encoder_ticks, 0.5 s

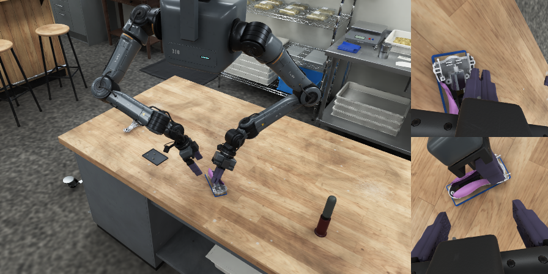R joints 46 16 -93 98 -53 -23 40, 234 106 120, -21 45 -87, 91 42 0, 94. L joints -33 42 -40 117 18 -35 70, 236 188 61, 53 -19 -83, 35 -84 42, 4. Torso joints 562. Base. Camera 1221 581 1077, -73 -33 -59, -42 91 2
2575,2224,985,3160,1444,1788,2498,94,1673,2531,1595,3374,2253,1647,2848,4,562,0,0,2048

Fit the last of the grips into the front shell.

2574,2223,985,3160,1444,1788,2498,94,1683,2509,1589,3356,2270,1628,2827,5,562,0,0,2048
